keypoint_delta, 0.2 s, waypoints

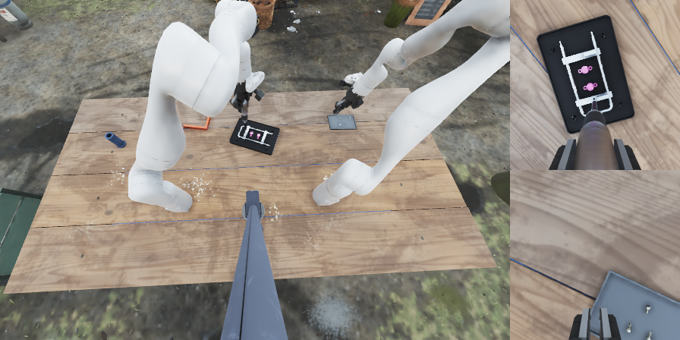R 427 703 605, -21 98 8, 89 16 42, 8. L -49 580 523, 0 100 -1, -57 -1 -82, 34. Camera 800, 0 93 36, 100 0 0

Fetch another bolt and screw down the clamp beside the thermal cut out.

R523512509533509489544502485 L500499500519501528481500472
